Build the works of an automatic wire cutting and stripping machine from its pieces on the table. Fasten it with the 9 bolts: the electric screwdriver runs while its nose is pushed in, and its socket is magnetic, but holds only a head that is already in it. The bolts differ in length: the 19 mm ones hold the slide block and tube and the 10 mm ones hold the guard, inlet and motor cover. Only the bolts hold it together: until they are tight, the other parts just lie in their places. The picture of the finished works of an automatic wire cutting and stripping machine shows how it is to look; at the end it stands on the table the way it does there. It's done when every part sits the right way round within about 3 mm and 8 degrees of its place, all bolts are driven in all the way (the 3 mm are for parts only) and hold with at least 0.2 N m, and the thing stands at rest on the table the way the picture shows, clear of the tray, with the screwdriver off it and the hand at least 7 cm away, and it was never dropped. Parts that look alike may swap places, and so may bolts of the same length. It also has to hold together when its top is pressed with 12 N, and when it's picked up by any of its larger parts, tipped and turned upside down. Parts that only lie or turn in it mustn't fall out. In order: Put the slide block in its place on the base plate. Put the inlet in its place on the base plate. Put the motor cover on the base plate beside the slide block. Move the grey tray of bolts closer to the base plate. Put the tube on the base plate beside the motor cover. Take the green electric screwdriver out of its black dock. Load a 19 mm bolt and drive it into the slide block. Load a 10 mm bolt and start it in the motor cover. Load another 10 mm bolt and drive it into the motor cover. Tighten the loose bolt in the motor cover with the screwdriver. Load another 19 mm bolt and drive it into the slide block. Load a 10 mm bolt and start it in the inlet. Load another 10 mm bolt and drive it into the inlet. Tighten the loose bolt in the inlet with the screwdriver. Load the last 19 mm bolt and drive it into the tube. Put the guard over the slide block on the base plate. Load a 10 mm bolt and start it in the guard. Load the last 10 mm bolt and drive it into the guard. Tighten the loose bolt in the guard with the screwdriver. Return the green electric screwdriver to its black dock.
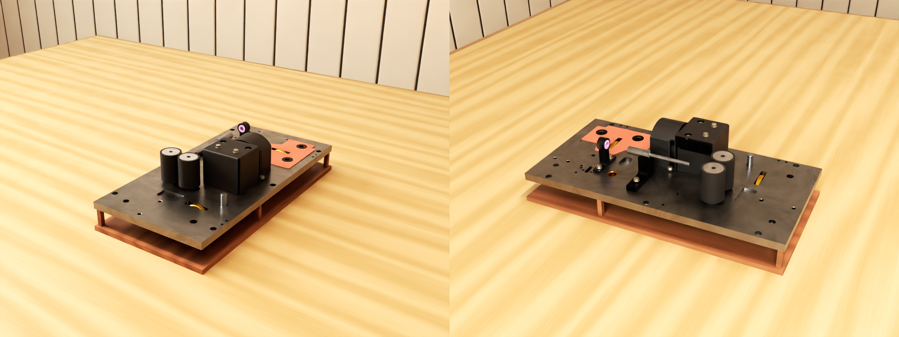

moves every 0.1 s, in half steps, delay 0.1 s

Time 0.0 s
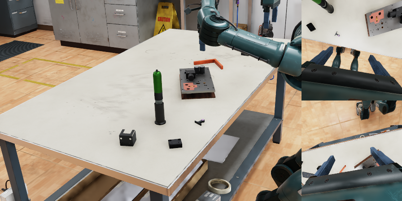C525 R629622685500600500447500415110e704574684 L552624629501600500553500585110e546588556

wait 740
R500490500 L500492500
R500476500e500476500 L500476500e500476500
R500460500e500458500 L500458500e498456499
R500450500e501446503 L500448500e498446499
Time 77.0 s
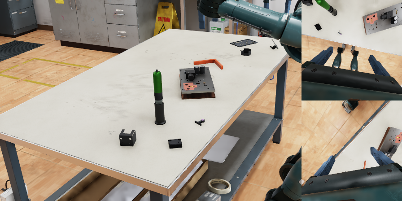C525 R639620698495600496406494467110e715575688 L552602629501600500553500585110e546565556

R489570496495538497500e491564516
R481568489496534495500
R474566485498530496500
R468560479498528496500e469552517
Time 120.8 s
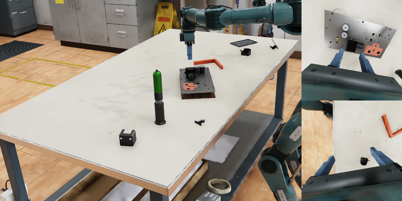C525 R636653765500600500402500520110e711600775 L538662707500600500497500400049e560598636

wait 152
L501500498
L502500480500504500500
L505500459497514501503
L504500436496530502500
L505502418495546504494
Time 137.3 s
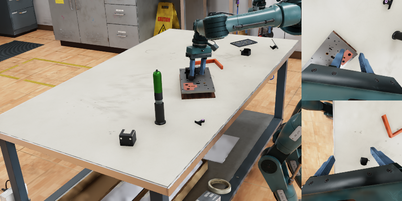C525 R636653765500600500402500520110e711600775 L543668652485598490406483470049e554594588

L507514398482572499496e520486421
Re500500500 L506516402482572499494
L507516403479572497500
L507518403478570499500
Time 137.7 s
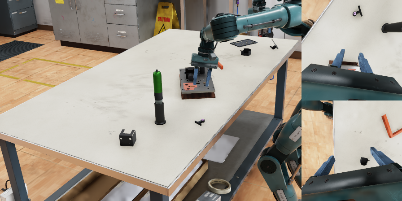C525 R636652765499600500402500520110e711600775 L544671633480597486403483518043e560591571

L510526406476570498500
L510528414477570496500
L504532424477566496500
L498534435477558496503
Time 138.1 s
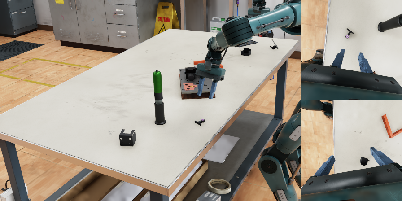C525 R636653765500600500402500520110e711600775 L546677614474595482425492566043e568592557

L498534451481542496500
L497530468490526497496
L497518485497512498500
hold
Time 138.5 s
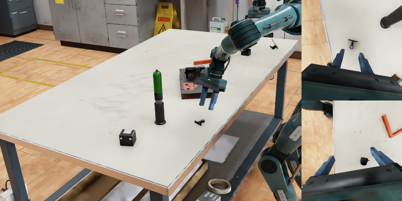C525 R636653765500600500402500520110e711600775 L545684607472594480442500582041e570593554

hold
L500500500
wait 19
L498502499500500500496
L494516494
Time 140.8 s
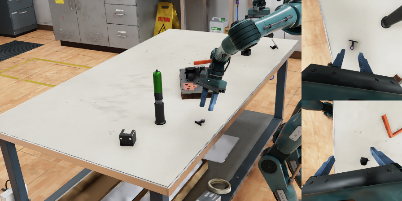C525 R636653765500600500402500520110e711600775 L545684607472594480442500581037e570593554

L489530491500500500496
L486538492501500498500
L485540494501500498496
L487532495501500498500
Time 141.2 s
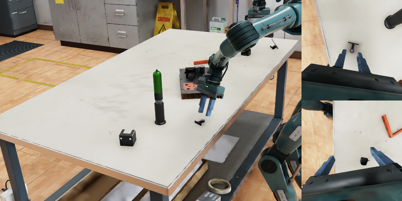C525 R636653765500600500402500520110e711600775 L542691605472594480442500581030e569595556

L492524498501500498497
L495518497
L498516496
L499510497
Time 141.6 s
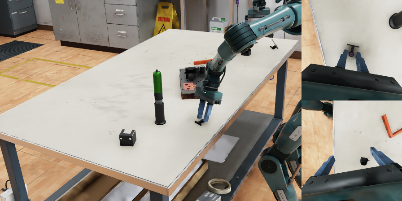C525 R636653765500600500402500520110e711600775 L541696604473594481442500581027e568596558

hold
L500500500
L500500500500500500473
hold
hold
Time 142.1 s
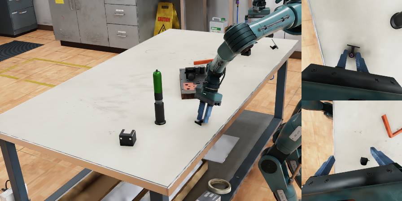C525 R636653765500600500402500520110e711600775 L541696604473594481442500581017e568597558

hold
hold
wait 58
L500492500
L500474500
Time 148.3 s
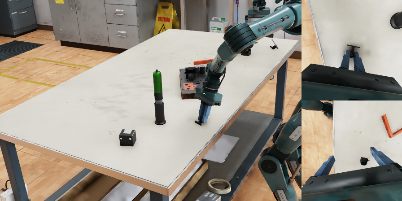C525 R636653765500600500402500520110e711600775 L541695604473594481442500581014e568596558

L499460502503500499500
L501456505508498493500
L504460521517492487500
L508464551532482481500
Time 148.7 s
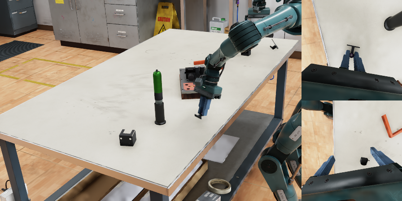C525 R636653765500600500402500520110e711600775 L541687606478597487440497580014e572593553

L510466579539472481500
L512468597538466482500e481492521
L512472608531464486500
L511476610529464489500
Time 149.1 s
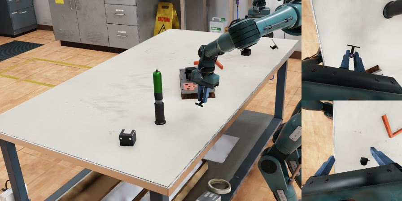C525 R636653765500600500402500520110e711601775 L544679629492599512419487558014e568592556

L514482609531464490500
L514484612536464489500
L512484615543466485500
L511488614552468481500
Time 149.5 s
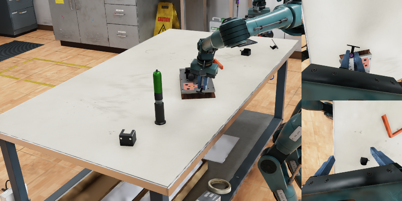C525 R636653765500600500402500520110e711601775 L546676651495594533407483533014e563594565

L510494607560470479500
L512496599568476477500e500532507
L512496583567484476500
L509498556554490482500e514554496
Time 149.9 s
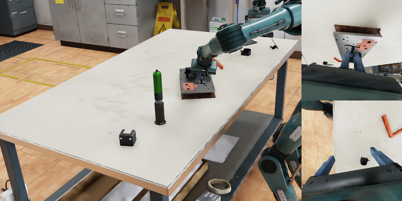C525 R636653765500600500402500520110e711600775 L549675674501566575401492508014e562601568

L503502534541494489500
L503502527538496490500
L501504526535496490500
L501512522532498493500
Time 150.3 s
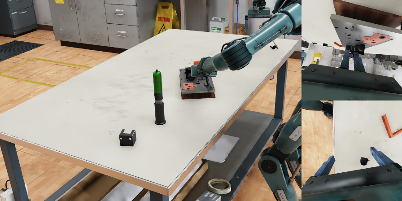C525 R636653765500600500402500520110e711600775 L550675680502543590400499503014e570619565

L501510514525498496500
L500506504
hold
hold
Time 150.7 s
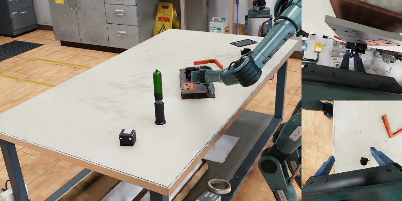C525 R636653765500600500402500520110e711600775 L550677682502536593400500502014e576629565

hold
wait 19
L500502500
L501510498502502501500
L503520499503504502500
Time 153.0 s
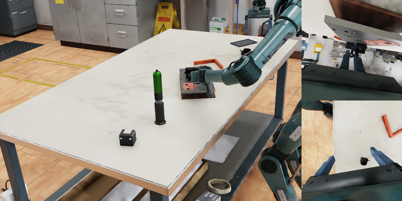C525 R636653765500600500402500520110e711600775 L550677681502535594400499503014e576630566

L503522499502504501500
L502518501
L500514500
L503510499
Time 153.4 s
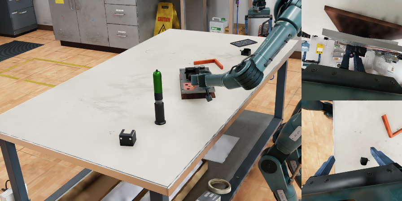C525 R636653765500600500402500520110e711600775 L550681681504534594400499505014e578633567

hold
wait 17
L497500501
hold
L497500501
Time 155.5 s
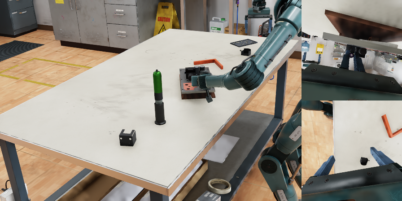C525 R636653765500600500402500520110e711600775 L550682681504534594400499505014e578634567

hold
hold
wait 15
L500500500500500500514
L500500500500500500510
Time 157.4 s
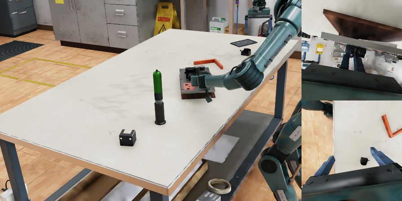C525 R636653765500600500402500520110e711600775 L550682681504535594400499505018e578634567

hold
L497500501
hold
L500500500
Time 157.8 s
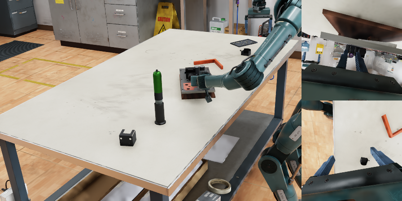C525 R636653765500600500402500520110e711600775 L550682681504534594400499505024e578634567

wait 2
L499500497
L498494483
L498486467e502480473
L497476452
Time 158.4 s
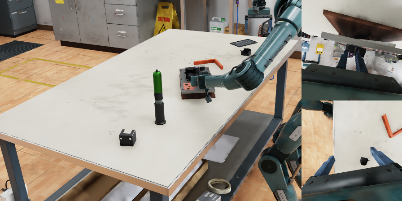C525 R636653765500600500402500520110e711600775 L549681678504535594400499505024e578632564

L496468447
L498470451
L500478461
L500490479
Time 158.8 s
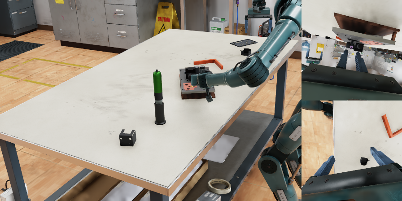C525 R636653765500600500402500520110e711600775 L549675668504535594400499504024e581625556

hold
L500500500
hold
hold
hold
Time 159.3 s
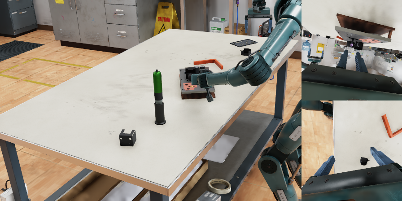C525 R636653765500600500402500520110e711600775 L549674666504534594400499505024e581624555

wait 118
R499500502500500500494 L501500498500500500504
R490504506494504503500 L499492486491500499500
R481510510485506510492 L499486469481500501507
R471520514475510516500 L497484457465502501500
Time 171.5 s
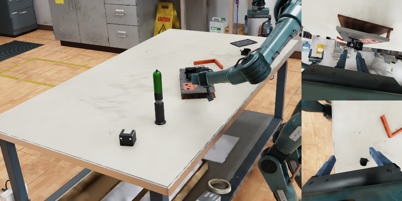C525 R634654766496600495403498523096e711600775 L549673663504541591400499505033e579619553

R466528520467516521492 L496486447453502501506
R460534521459518523500 L492488438445500503500
R459534523456520525500 L494492430439500502500
R458536525451522525492 L493492424435498502505
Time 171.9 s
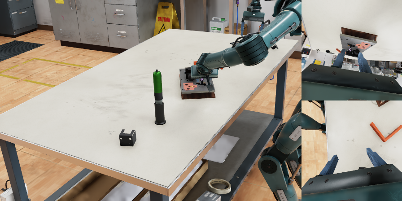C525 R624662771475590464409491539084e711603774 L548670648504577564400500506043e576602549

R456542528444522526500 L494494418429498503500
R456548528443520523493 L497494417426498504506
R461546524449518521500 L500492424431498504500
R469542517456514516500 L503492435439500502500
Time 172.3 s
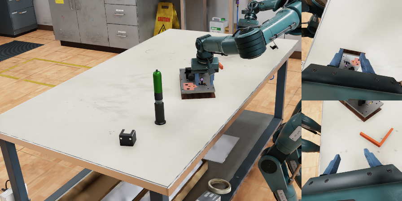C525 R616670776458567439416495553073e703614773 L547669633501597523400500505050e574599551

R480536514469508510500 L509494448456500500500
R488528509483504506500 L513498466472500500500
L510500483
hold
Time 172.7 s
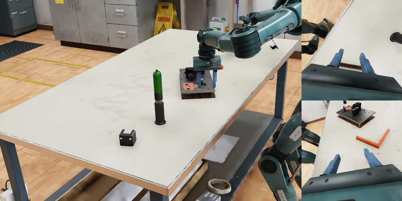C525 R613676778452554431418499557073e695622771 L549668625500600501400500504050e572599554

hold
hold
L500500500498500499500
hold
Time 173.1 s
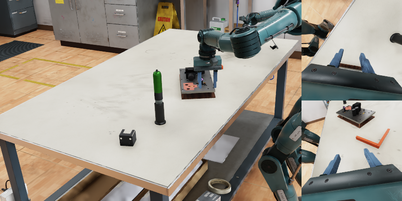C525 R613676778452554431418499557073e696621771 L549668624500600500400500505050e571600554

B500499500
B500495500
B500489500
B500483500
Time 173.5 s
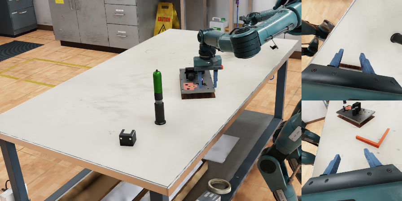C525 R614676779452554431418499557073e697621773 L550668626500600500400500505050e573600556

B500478500
B500473501
B500470501
B500468500
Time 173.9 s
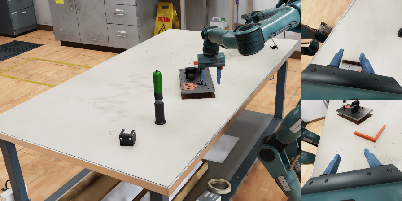C525 R621676790452554431418499557073e702621782 L557668637500600500400500504050e579600565

B500466500
B500464501
B500464501
B500466500
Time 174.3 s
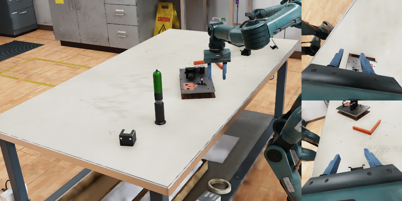C525 R629676804452554431418499557073e710621795 L566668650500600500400500504050e587600578

B500468500
B500470501
B500474501
B500479500
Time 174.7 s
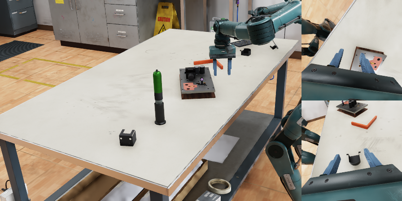C525 R635676813452554431418499557073e717621807 L572668660500600500400500504050e594600589

B500484500
R498500499 B500489500
B500495500
hold
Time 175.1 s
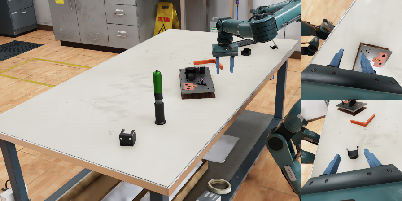C525 R638676818452554431418499557073e720622811 L574668664500600500400500504050e597600593

hold
hold
hold
hold
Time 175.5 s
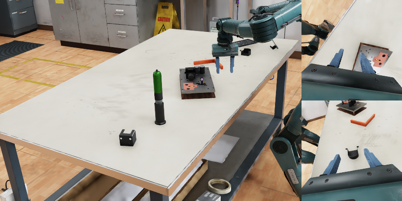C525 R637676817452554431418499557073e720622811 L574668664500600500400500504050e596600593

hold
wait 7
R502516501
R504540505
R505554503
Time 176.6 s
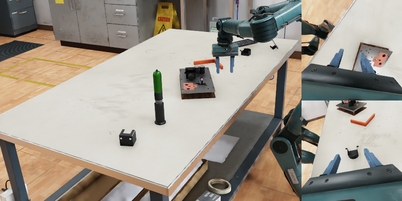C525 R638680818452554431418499557073e718623810 L574668664500600500400500504050e597600593

R503556499500502500500
R501540498
R501516498
hold
